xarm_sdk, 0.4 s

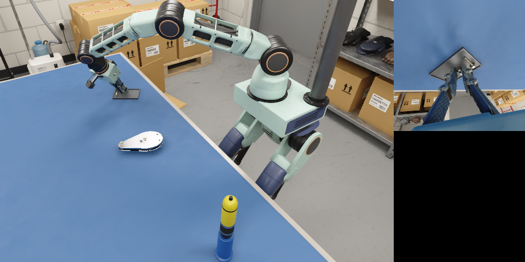R 418 -484 28, -45 -25 -86, 50 -87 0, 14. Camera 769 655 752, -42 -64 -64, -84 54 1
arm.set_servo_cartesian([418.2, -484.0, 27.6, -180.0, 30.9, 29.7])
arm.set_gripper_position(84)

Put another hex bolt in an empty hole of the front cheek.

arm.set_servo_cartesian([420.2, -481.3, 69.3, -180.2, 26.4, 34.0])
arm.set_gripper_position(49)
